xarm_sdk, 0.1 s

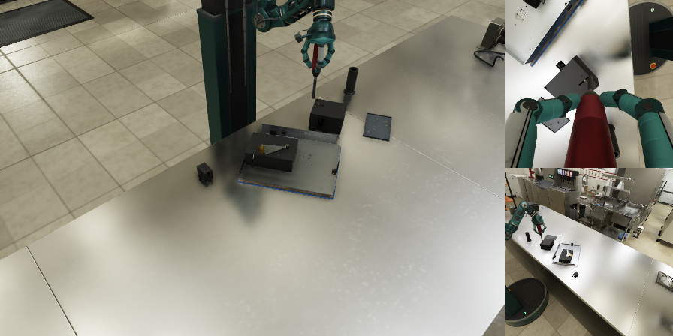R 381 -7 232, 2 -3 -100, -73 68 -3, 28, tips 0 -21 151, 21 12 152, -20 11 151. Base. Camera 1154 -1002 932, -54 48 -69, 67 74 0
arm.set_servo_cartesian([381.3, -7.4, 232.3, -178.0, -0.4, -132.9])
arm.set_gripper_position(163)
arm.move_thumb(0.0, -20.5, 151.0)
arm.move_index(20.9, 12.1, 151.6)
arm.move_middle(-19.7, 11.4, 151.2)
base.move(0.0, 0.0, 0.0)

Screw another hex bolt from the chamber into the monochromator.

arm.set_servo_cartesian([376.6, -9.7, 236.7, -178.0, -0.5, -132.9])
arm.set_gripper_position(78)
arm.move_thumb(-2.0, 1.4, 139.1)
arm.move_index(-10.2, 3.0, 134.2)
arm.move_middle(9.3, -14.6, 128.2)
